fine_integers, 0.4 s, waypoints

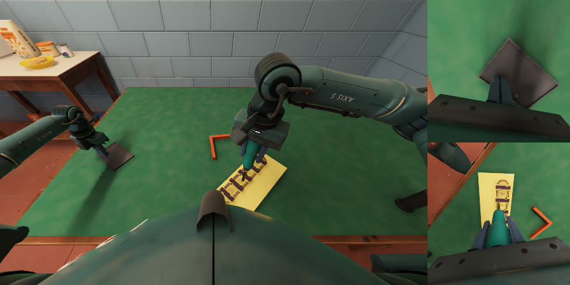R 344 -103 205, 0 0 -100, 50 86 0, 35. L 495 485 15, -1 0 -100, -17 -99 0, 2. Base. Head 0 48. Camera 108 0 516, 67 0 -74, 0 -100 0
34409,-10273,20502,8190,30322,-38,3462,49512,48509,1514,-31286,2639,182,193,0,0,0,-13,8358

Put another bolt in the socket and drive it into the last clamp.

34911,-8872,21305,8053,30328,97,93,49513,48422,3014,-31279,2778,187,363,0,-7,0,-35,8352
